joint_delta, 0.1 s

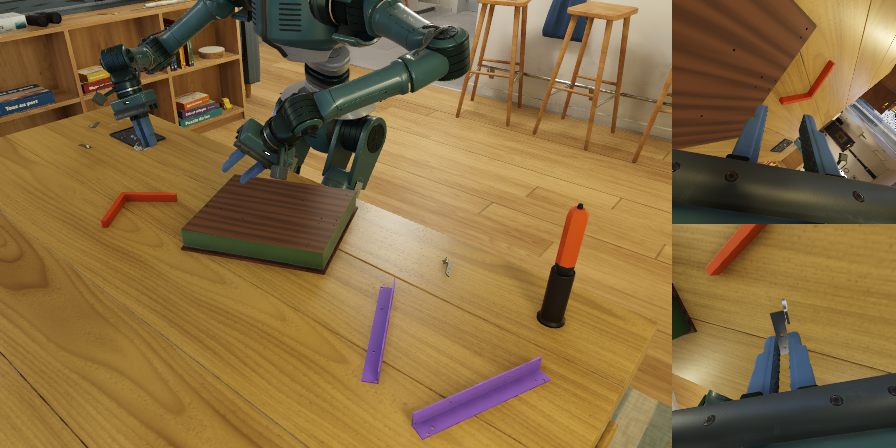R joints 37 39 -43 105 -110 90 27, 433 -150 92, -1 36 -93, 32 -88 -35, 11. L joints 75 71 -92 102 -56 43 -127, 470 239 151, 24 -69 -68, 62 -43 66, 34. Torso joints 393. Base. Camera 1113 1070 661, -64 -56 -52, -66 75 0

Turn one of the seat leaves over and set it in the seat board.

R466466554520554460644489 L425503547491718520394485 B500500500
